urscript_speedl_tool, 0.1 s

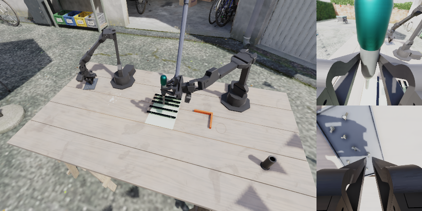R -603 892 1104, 0 100 0, 97 0 -25, 10. L 9 594 682, -95 25 17, 17 -1 99, 29. Camera 1683, -2 73 68, 100 3 0

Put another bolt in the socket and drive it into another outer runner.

speedl(in_tool([-0.003, -0.001, 0.039, -0.01, -0.01, 0.12]), a=5) # right
rq_move(215) # right
speedl(in_tool([0.000, 0.000, 0.000, 0.00, 0.00, 0.00]), a=5) # left
rq_move(182) # left
